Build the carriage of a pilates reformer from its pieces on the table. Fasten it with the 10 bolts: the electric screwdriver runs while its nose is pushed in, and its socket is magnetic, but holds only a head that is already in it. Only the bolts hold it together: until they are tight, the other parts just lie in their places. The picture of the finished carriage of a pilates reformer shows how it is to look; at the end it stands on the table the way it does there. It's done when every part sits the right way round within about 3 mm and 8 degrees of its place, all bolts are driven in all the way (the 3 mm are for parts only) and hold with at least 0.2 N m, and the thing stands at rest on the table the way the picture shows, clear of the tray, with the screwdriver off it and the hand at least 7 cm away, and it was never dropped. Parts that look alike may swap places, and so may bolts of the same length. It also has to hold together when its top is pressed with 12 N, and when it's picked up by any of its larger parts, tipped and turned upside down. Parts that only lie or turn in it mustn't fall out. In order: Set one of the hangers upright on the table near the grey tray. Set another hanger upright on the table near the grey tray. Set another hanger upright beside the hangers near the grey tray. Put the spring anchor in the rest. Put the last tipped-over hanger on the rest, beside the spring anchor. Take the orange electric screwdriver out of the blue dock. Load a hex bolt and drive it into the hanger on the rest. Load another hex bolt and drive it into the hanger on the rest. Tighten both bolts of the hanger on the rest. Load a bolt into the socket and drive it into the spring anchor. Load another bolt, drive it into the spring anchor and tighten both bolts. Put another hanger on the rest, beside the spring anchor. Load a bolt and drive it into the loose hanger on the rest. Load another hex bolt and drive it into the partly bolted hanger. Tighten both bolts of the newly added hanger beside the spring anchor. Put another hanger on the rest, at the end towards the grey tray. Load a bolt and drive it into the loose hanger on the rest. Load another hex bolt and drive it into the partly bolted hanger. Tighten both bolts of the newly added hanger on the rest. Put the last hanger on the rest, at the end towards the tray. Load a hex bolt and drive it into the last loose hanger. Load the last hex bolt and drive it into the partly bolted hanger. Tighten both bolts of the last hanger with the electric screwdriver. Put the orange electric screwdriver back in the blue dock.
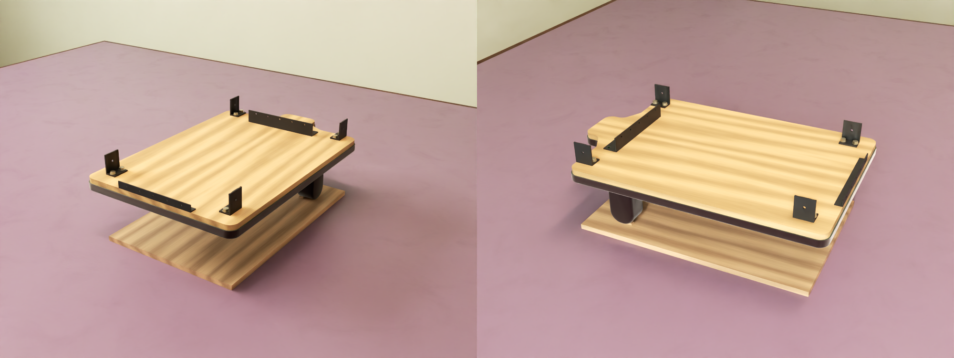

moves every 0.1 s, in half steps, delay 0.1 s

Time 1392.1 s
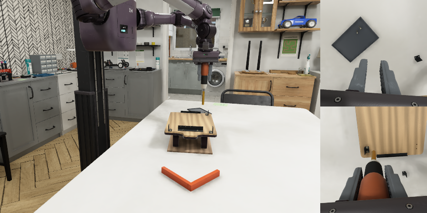C514 R550534512500600499401500511034e486437478 L559544584500600500451500413020e530450647

R457464451 L451516463500532500500
R451470445 L451520459500534500500
R447478441 L451526461500536500500
R449478439 L453528461500536500500
